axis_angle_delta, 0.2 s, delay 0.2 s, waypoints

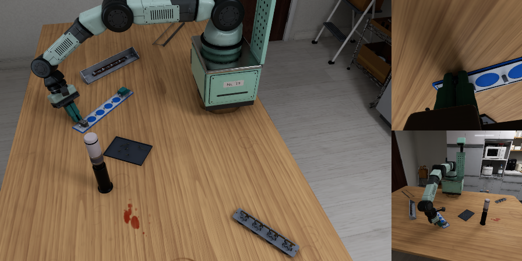R 582 24 20, -28 29 -91, -79 -62 5, 6. Camera 345 1025 859, -17 -70 -70, -98 22 2

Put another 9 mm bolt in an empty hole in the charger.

position: 0.0 0.0 0.1; rotation: 0.15 -0.70 -0.70 0.8; gripper: 1.1
